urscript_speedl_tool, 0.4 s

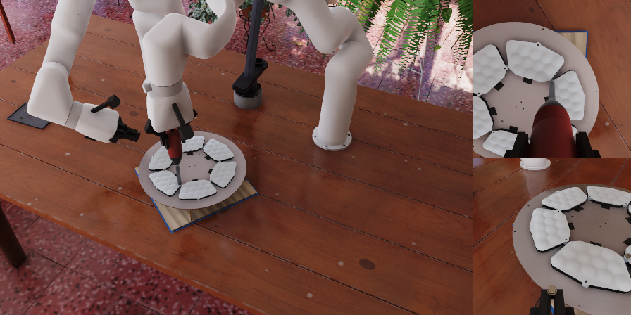R -312 897 1006, 87 49 6, 6 0 -100, 2. L -161 770 856, 0 100 1, -87 0 -50, 36. Camera 1015, 0 70 71, 100 0 0

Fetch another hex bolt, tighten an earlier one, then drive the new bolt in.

speedl(in_tool([0.000, 0.000, 0.000, 0.00, 0.00, 0.00]), a=5) # right
rq_move(255) # right
speedl(in_tool([-0.001, -0.001, 0.002, 0.00, 0.00, 0.00]), a=5) # left
rq_move(255) # left
